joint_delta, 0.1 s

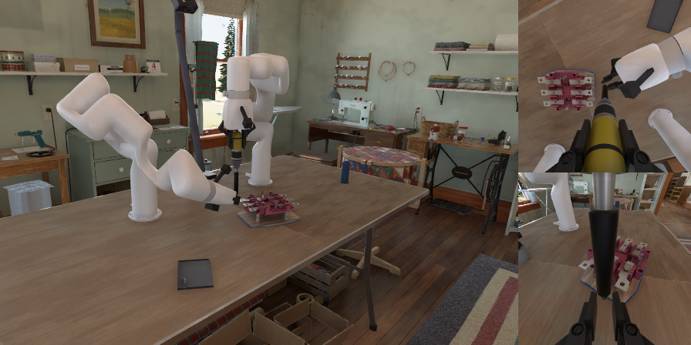R joints 93 -42 -99 149 30 45 -128, 382 -165 879, -15 89 -43, 99 17 1, 20. L joints 39 23 23 73 -8 89 38, 377 -143 1087, -3 2 -100, -38 -92 -1, 36. Camera 1310 -1024 1345, -66 70 -28, 72 69 3

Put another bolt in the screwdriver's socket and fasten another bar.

R483505507500496513502500 L500500500498500502500484
